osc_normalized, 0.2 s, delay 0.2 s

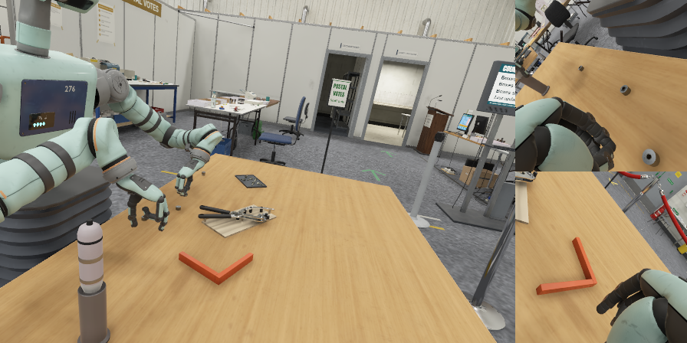R 443 -118 123, -1 0 -100, 98 18 -1, 29, tips 13 11 105, 12 68 106, 5 36 62. L 382 195 65, 0 -1 -100, 17 99 -1, 0, tips 14 -41 97, 19 -47 102, 4 -45 100. Base. Camera 746 -626 449, -16 94 -30, 97 21 14

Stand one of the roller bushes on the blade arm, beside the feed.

[0.000, 0.000, 0.000, 0.000, 0.000, 0.000, 0.29, 0.000, 0.000, 0.000, 0.000, 0.000, 0.000, 0.000, 0.000, 0.000, -0.020, 0.005, -0.003, 0.000, 0.000, 0.000, 0.36, 0.000, 0.000, 0.000, 0.000, 0.000, 0.000, 0.000, 0.000, 0.000, 0.000, 0.000, 0.000]
